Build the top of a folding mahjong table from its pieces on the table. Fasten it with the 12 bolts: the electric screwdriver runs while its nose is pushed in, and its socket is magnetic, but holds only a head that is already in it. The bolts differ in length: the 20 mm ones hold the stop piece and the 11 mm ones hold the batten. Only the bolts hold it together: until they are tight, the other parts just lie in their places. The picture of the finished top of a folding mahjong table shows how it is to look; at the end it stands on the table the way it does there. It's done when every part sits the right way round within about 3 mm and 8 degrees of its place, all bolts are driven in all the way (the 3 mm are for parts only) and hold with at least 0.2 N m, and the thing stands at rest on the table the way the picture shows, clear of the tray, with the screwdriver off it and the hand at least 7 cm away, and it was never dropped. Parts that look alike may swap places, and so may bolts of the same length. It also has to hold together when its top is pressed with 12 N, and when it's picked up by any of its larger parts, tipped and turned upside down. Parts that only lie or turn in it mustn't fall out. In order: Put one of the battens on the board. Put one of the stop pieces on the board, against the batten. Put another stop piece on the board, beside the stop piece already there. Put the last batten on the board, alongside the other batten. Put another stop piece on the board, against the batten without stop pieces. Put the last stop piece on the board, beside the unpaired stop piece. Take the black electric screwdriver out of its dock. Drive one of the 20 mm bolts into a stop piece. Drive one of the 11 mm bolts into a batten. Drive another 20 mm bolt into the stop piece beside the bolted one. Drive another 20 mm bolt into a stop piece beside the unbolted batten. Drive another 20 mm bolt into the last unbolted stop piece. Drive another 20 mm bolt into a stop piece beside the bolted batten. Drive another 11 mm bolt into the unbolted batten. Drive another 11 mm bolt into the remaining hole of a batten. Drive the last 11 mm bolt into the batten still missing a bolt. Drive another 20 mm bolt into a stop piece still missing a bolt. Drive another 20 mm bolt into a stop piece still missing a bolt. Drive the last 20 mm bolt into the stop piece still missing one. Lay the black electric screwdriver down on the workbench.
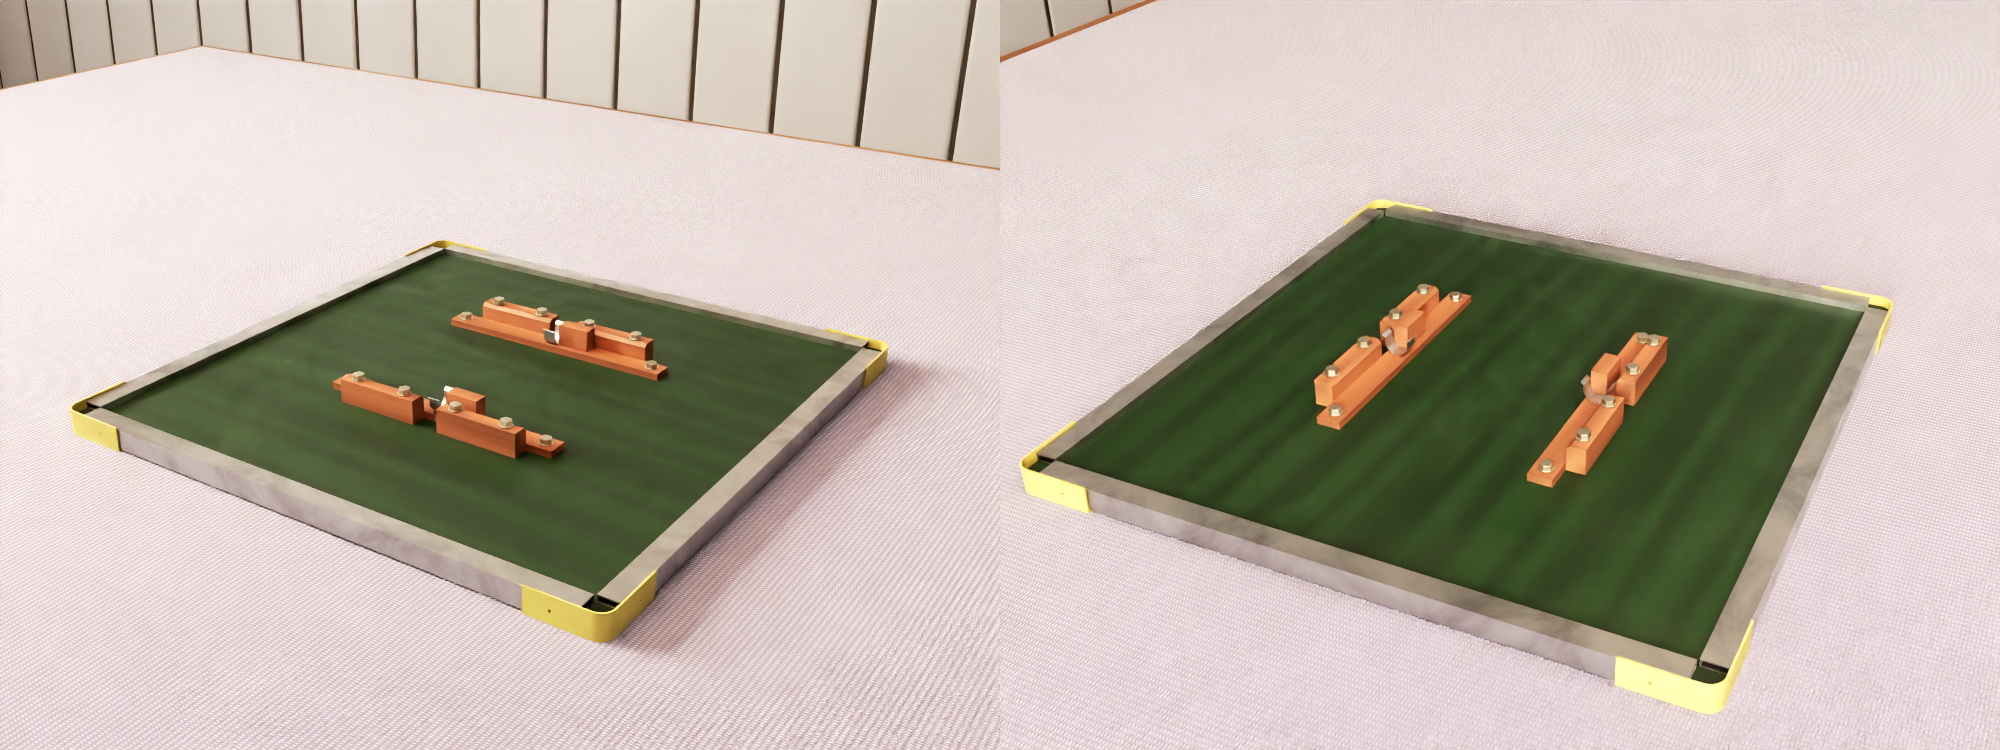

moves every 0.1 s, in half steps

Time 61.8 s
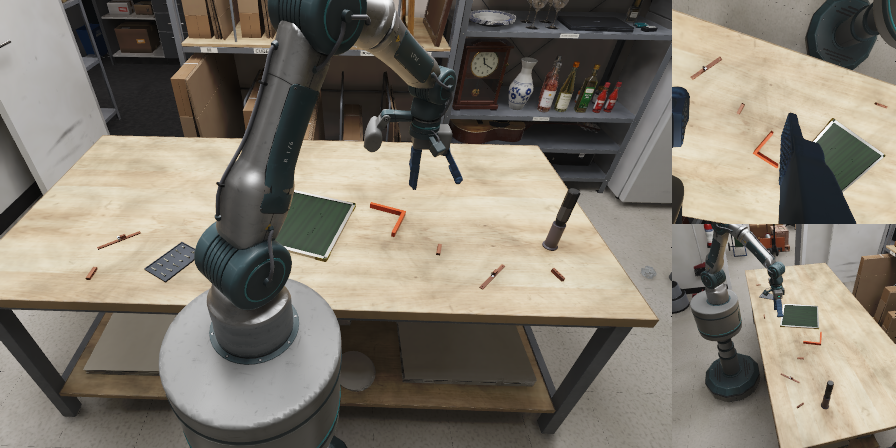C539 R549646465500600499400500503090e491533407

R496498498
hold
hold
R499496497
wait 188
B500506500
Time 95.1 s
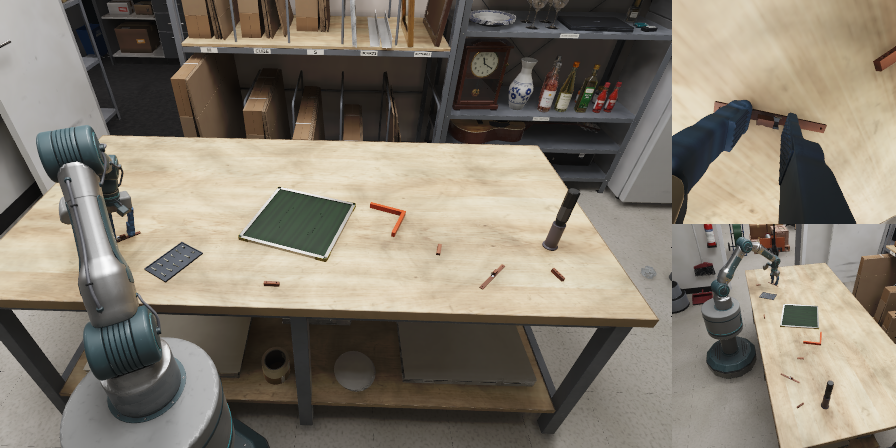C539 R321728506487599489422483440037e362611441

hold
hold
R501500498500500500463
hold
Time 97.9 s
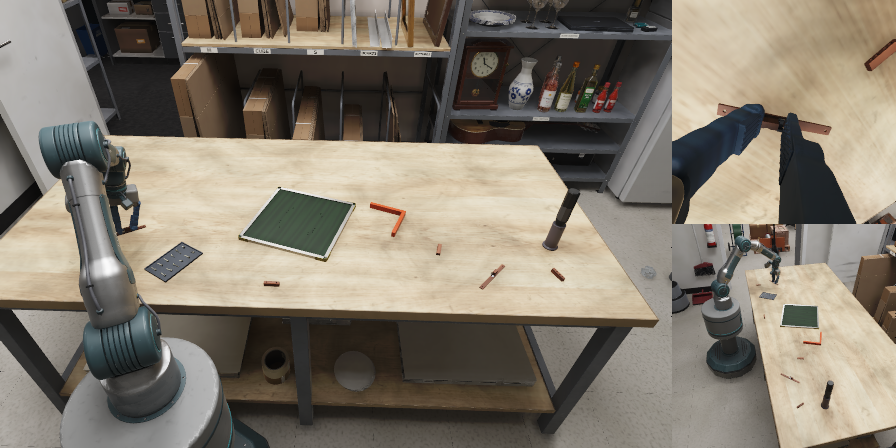C539 R329720508485599491412483455024e367607437

R580490510500554500500
R593492512500556500500
R600492515501556498500
R606492516501554498500
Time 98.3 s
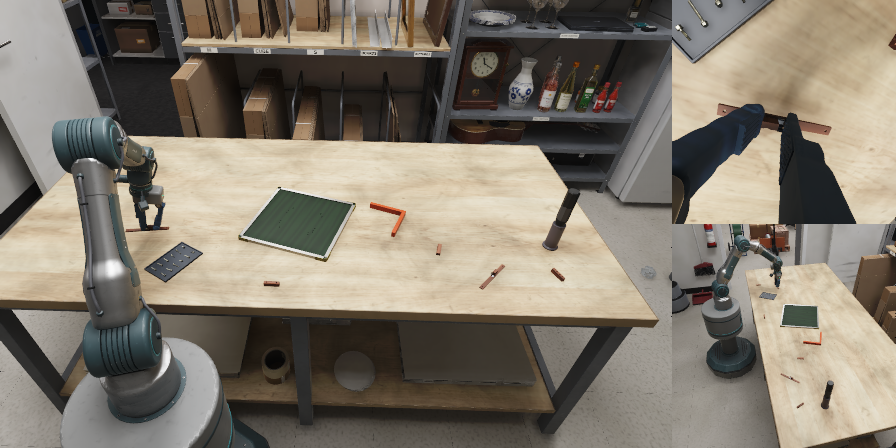C539 R349719511483598498402483494024e376603435

R609492515501550498500
R608492517501546498500
R606492516501544498500
R606494516501540498500
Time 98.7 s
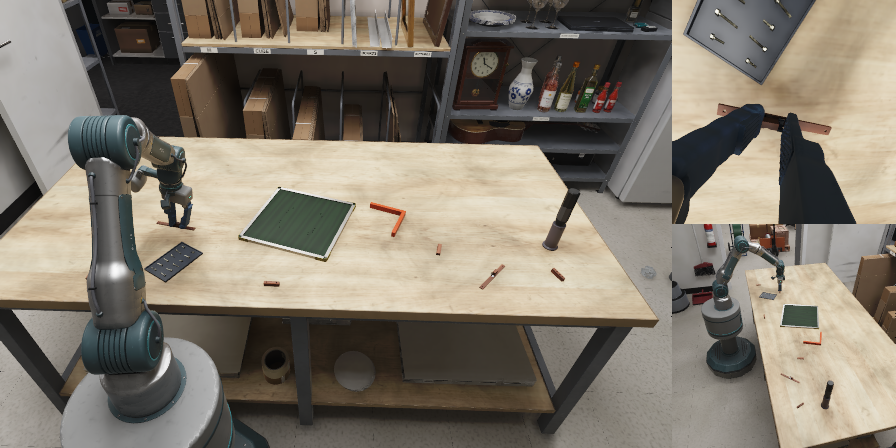C539 R371718514483598504405483528024e386601433

R606496516500538500500
R606496516500538500500
R605498514501538498500
R605496514501538498500
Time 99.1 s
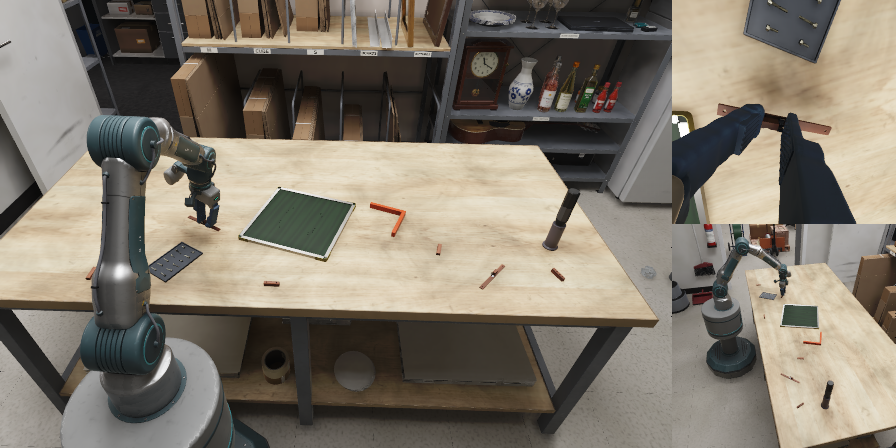C539 R393718518484598508417482553024e395601433

R603494514501538498500
R605494515499536497500
R605496514499536497500
R606494512501538498500
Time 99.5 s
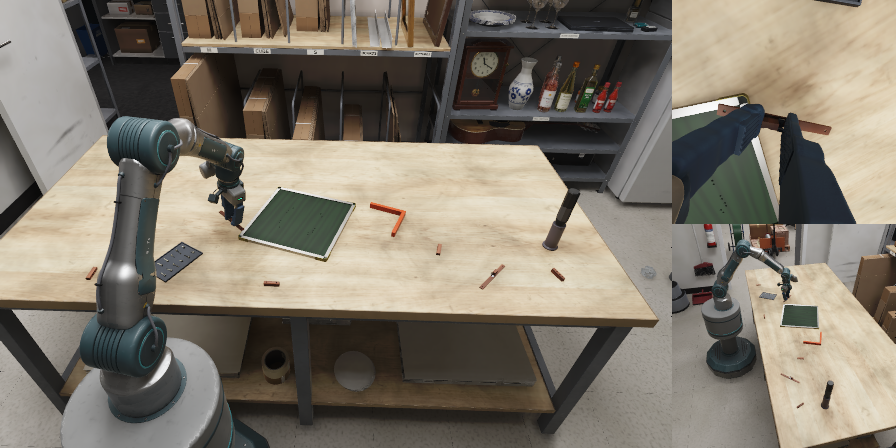C539 R416717521487599512434483573024e403603435

R605494511501538498500
R606494512501538498500
R607496514501540498500
R607496514501544498500
